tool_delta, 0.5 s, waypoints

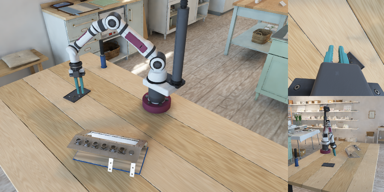R -367 751 1074, 5 98 -21, -99 3 -12, 13. Camera 850, 0 59 81, 100 0 0

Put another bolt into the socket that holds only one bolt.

R409518517502480433500
